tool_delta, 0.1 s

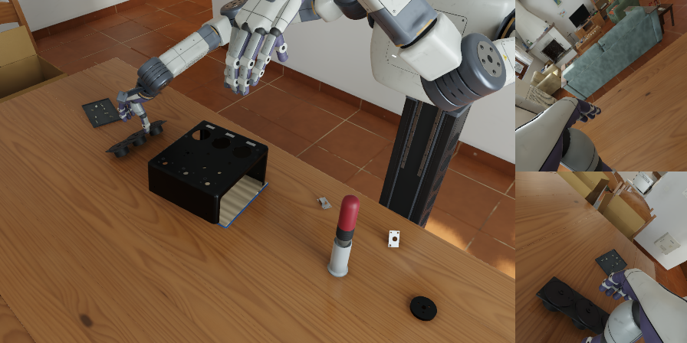R -362 762 1077, -3 100 2, -79 -4 61, 75, tips 15 2 124, 21 92 126, 4 92 125, -12 92 122, -28 95 107. L 1 333 619, 0 100 0, 68 0 74, 96, tips 15 12 123, 21 -106 124, 4 -106 125, -13 -107 122, -28 -104 102. Base. Camera 1611, 0 66 75, 100 0 0

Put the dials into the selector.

R499506506500500500482t500508500i500492500m500491500r500492500l500492503
